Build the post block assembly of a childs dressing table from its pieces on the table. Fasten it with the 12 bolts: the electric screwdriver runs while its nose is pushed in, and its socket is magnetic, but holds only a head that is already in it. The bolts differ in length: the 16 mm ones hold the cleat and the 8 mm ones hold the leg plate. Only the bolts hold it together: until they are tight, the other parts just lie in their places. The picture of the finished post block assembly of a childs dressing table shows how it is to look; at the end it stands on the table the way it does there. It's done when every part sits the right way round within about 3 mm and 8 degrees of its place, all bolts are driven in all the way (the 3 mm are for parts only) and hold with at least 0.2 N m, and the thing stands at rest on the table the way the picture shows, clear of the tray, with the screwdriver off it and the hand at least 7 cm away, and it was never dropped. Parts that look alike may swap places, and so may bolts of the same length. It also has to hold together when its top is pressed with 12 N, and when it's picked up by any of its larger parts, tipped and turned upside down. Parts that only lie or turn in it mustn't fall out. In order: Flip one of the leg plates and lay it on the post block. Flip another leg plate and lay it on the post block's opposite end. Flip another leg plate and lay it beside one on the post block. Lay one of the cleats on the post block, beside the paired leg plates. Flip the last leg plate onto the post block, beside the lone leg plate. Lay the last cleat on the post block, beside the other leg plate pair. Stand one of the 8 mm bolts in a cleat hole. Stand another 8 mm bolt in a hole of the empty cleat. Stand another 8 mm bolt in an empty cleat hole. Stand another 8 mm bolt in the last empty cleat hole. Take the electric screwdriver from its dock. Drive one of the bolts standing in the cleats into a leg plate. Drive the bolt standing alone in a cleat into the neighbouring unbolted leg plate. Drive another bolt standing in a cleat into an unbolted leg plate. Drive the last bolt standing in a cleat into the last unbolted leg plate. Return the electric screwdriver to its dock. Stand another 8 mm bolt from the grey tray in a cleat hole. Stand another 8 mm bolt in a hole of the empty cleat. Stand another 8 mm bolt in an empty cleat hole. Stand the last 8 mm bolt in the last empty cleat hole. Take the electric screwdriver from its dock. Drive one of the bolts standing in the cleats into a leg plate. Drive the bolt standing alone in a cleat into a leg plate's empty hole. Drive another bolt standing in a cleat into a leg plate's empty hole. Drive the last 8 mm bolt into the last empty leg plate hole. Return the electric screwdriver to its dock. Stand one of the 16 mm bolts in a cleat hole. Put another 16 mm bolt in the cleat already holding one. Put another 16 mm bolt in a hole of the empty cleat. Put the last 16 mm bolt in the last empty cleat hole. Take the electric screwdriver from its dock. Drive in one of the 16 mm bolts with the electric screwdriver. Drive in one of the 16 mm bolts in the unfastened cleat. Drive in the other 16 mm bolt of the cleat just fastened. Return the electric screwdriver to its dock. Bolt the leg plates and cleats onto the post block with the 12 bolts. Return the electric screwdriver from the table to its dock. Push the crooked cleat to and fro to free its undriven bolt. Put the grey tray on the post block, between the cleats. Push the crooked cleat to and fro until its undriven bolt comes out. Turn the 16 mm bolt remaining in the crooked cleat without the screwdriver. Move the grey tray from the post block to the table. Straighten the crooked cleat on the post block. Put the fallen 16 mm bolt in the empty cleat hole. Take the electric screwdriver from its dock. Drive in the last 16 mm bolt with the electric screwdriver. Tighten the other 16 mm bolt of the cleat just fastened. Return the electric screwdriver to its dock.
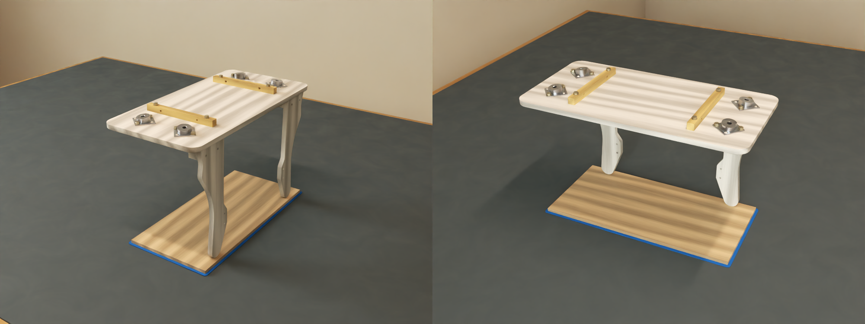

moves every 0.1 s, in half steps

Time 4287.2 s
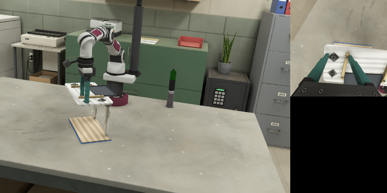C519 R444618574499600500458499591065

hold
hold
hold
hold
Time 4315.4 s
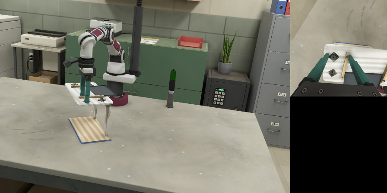C519 R444618575499600501457499590065

hold
R500500497
hold
hold
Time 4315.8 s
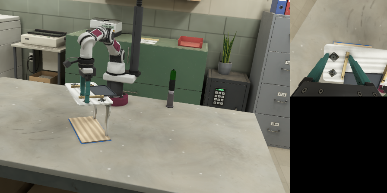C519 R444618575499600501457499590065

hold
hold
hold
hold
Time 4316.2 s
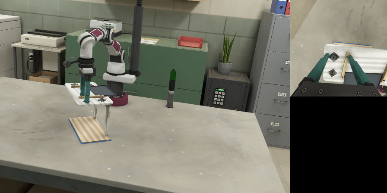C519 R444618575499600501457499590065

hold
hold
hold
hold
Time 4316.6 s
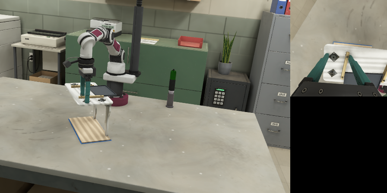C519 R444618575499600501457499590065

R500500497500498500514
R500500497500498500511
hold
hold
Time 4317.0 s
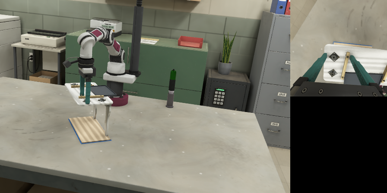C519 R444618574499600501457499590076

R500496500
R499488498
R499480498
R500476500
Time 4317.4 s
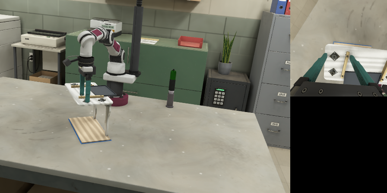C519 R444615574499600501456499590076

R500480500500518500500
R498488501500558500500
R498496501500594500484
R500500500500610500500
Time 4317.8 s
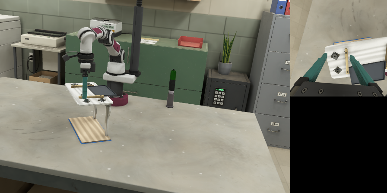C519 R444612574499600501492499600076

R502502499500614500500
R501500502500614500500
R504500512500598500500
R515500536500562500500
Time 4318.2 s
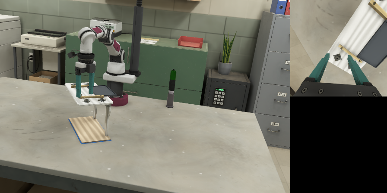C519 R444613575500600500565500576060

R526500563500534500500
R533498578502522499500
R532498583502520499500
R533498585503520500500
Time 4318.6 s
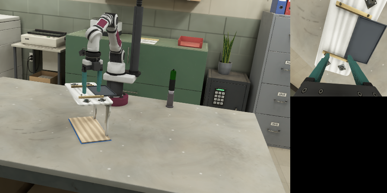C519 R450613590500600500579500561060

R533498588503522500500
R533498588503522500500
R530500580502520499500
R520500550503512498500
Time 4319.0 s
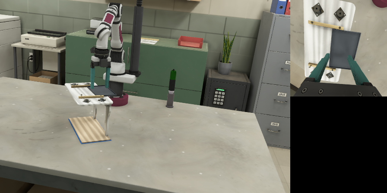C519 R456613607499600499588501548060

R507502520
R501508504
R501516502
R501518502
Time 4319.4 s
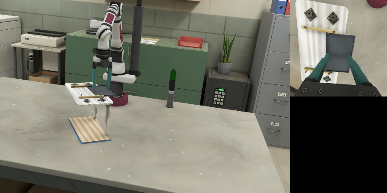C519 R457614610500600500589500546060

R500514500
R500512500
R500508497
R502504499
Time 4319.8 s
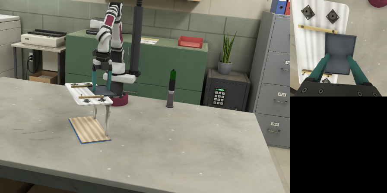C519 R457617610500600501589499546060

R500502500
hold
hold
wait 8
R500500500500500500520
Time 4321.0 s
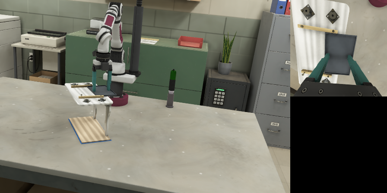C519 R457617610500600501589499546060

hold
hold
hold
hold
hold
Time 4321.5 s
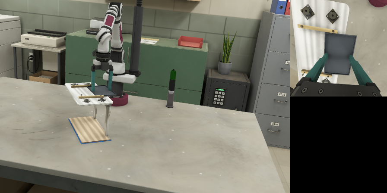C519 R457617610500600501589499546070

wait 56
R497500500500496500500
R496498498500494500500
R495500496500492500500
R493500498500492500500
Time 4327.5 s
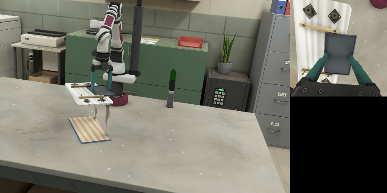C519 R457617610500600501587499549070

R494500499500492500500
R494500499500492500500
hold
hold
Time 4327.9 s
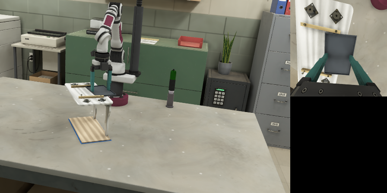C519 R456617610501600501586499551070

hold
hold
hold
hold
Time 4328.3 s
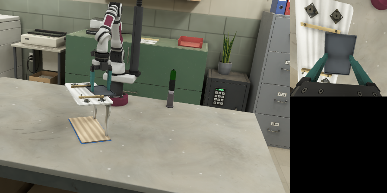C519 R456617610501600501586499551070

hold
hold
hold
hold
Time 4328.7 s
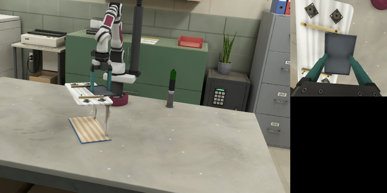C519 R456617610501600501586499551070

hold
hold
R497500500500494500490
hold
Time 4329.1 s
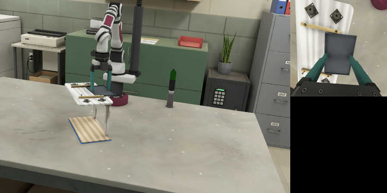C519 R456617610501600501586499551070

hold
hold
hold
hold
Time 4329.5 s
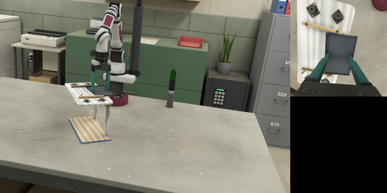C519 R456617610501600501585499553060

R500494500
R500486500
R500480500
R500478500
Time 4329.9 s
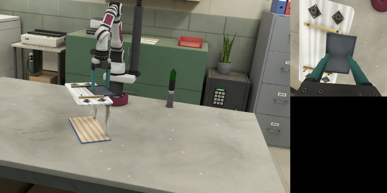C519 R456615610501600501585499553060

R500482500500476500500
R500492500500432500500
R499498498500400500460
R500500500500390500460
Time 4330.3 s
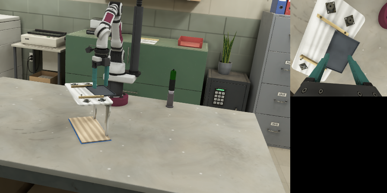C519 R456612609501600501556499583060

R500500500498388501460
R500500500497388500500
R493500480500406500460
R480500450500438500468
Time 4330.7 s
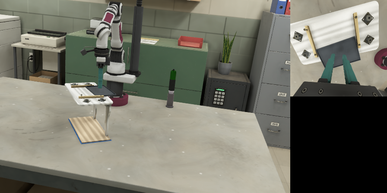C519 R456612609500600501490499599025

R469502428500462500500
R464502422498470501500
R463502420498472501500
R463502420498472501500
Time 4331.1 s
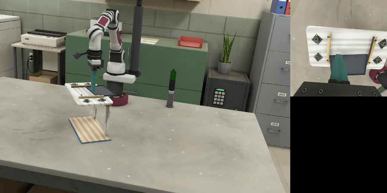C519 R449613592500600502459498591000

R463500420497472500500
R462500419497472500500
R471500437497480502500
R486502468497490502500
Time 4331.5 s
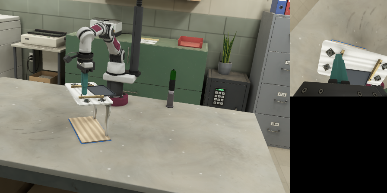C519 R442612577499600502442498582000

R496506488
R499514496
R500516497
R502514499
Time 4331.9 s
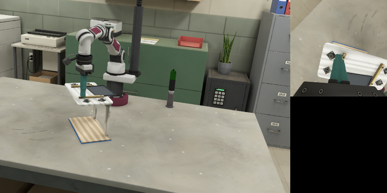C519 R442615576499600501441498581000

R500512500
R500510500
R500506500
hold
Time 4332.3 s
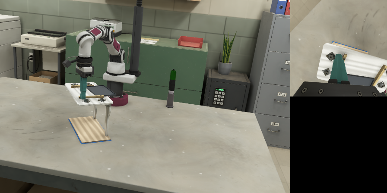C519 R442617576499600501441499581000

hold
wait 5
R500500500500500500528
hold
hold
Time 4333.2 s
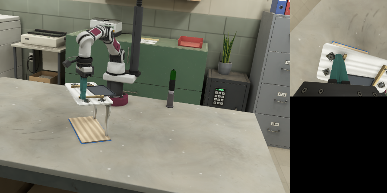C519 R442617576499600501441499581006

hold
R498500501
hold
hold
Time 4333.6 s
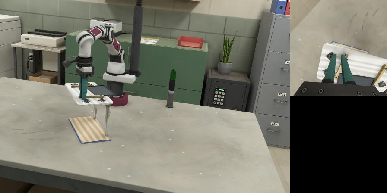C519 R442617576499600501442499582015

hold
hold
hold
hold
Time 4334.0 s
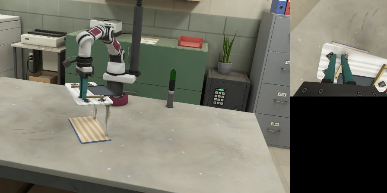C519 R442617576499600501443499582015

hold
hold
hold
hold
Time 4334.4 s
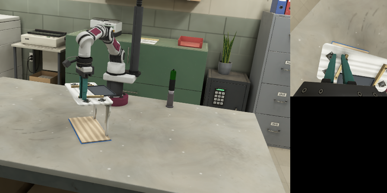C519 R442617576499600501443499582016

R499500498500496500500
hold
hold
hold
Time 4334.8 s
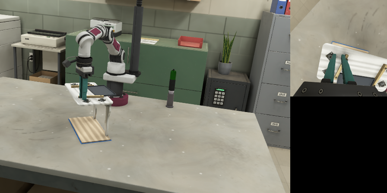C519 R442617576499600501443499582017

hold
hold
hold
hold
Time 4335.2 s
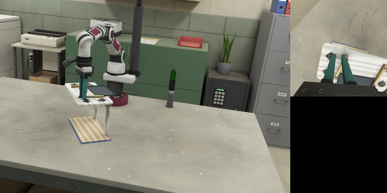C519 R442617576499600501443499582017

hold
hold
hold
hold
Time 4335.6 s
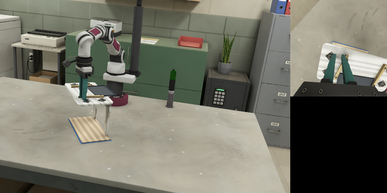C519 R442617576499600501443499582018

hold
hold
hold
R500500497
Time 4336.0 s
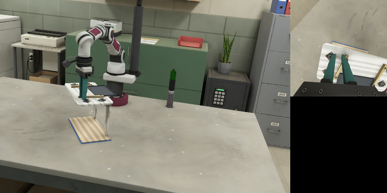C519 R442617576499600501443499582018

hold
hold
hold
hold
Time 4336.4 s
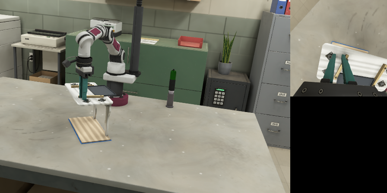C519 R442617576499600501443498582018

hold
hold
hold
hold
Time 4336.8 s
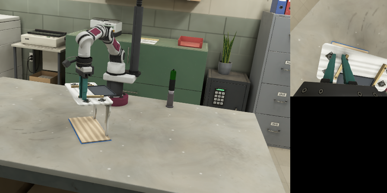C519 R442617576499600501443498582018

hold
hold
hold
hold
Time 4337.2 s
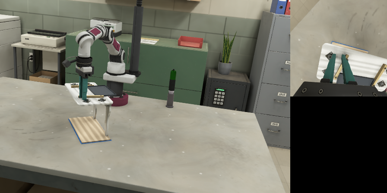C519 R442617576499600501443498582018

hold
hold
hold
hold
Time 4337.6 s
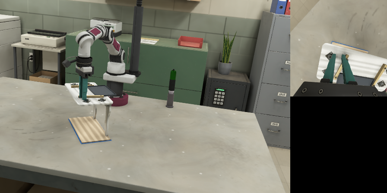C519 R442617576499600501443498582018

hold
hold
hold
hold
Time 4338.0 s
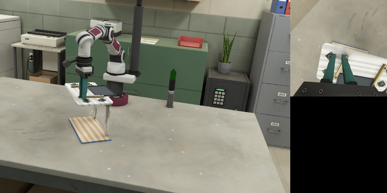C519 R442617576499600501443498582019

R499500498
hold
R498502501
hold
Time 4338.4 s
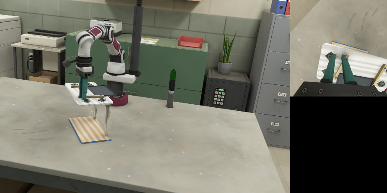C519 R442617576499600501443498582019

hold
hold
hold
hold
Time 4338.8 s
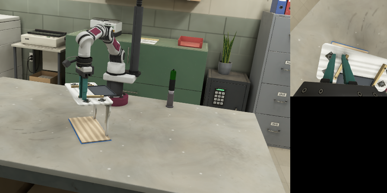C519 R442617576499600501443499582019

hold
hold
hold
hold
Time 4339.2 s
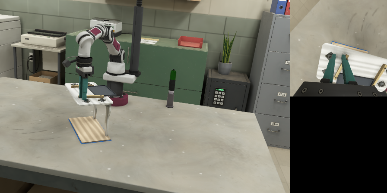C519 R442617576499600501443499582019

hold
hold
hold
hold
hold
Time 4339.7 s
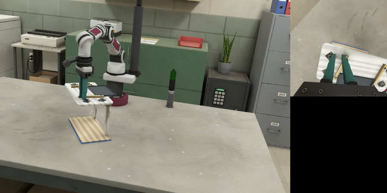C519 R442617576499600501443499582019

hold
hold
hold
hold
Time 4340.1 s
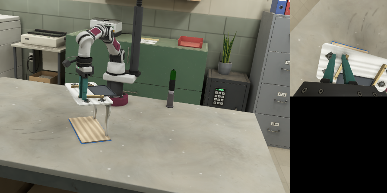C519 R442617576499600501443499582019

hold
hold
hold
hold
hold
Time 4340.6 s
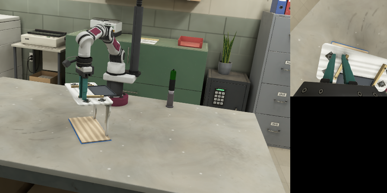C519 R442617576499600501443499582019

hold
hold
hold
hold
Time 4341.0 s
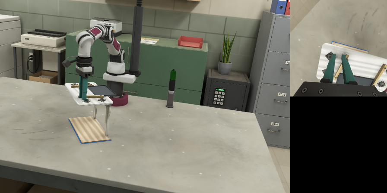C519 R442617576499600501443499582019

hold
hold
hold
hold
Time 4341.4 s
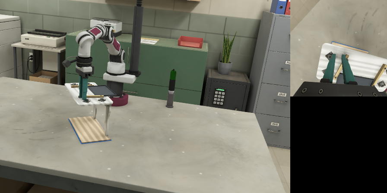C519 R442617576499600501443499582019

hold
hold
hold
hold
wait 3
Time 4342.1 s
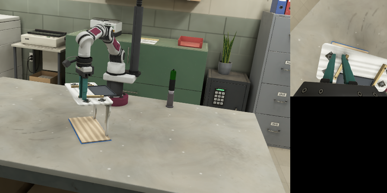C519 R442617576499600501443499582019

hold
hold
hold
hold
